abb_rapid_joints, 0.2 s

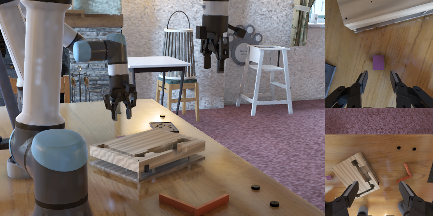R joints 15 5 87 92 90 15, 538 -157 332, 0 0 -100, 0 -100 0, 85. L joints -5 -17 144 130 81 -80, 369 274 98, 4 -15 -99, -97 -25 0, 51. Camera -56 -1439 525, 32 92 -22, 95 -32 2
T_ROB_R: MoveAbsJ [14.6,5.2,86.9,92.1,90.0,14.6], vmax, fine, tool0;
T_ROB_R: g_MoveTo 85.2;
T_ROB_L: MoveAbsJ [-4.8,-16.9,144.4,129.5,81.5,-80.1], vmax, fine, tool0;
T_ROB_L: g_MoveTo 50.7;

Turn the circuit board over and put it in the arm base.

T_ROB_L: MoveAbsJ [-4.2,-14.7,145.3,132.8,81.7,-79.5], vmax, fine, tool0;
T_ROB_L: g_MoveTo 53.7;
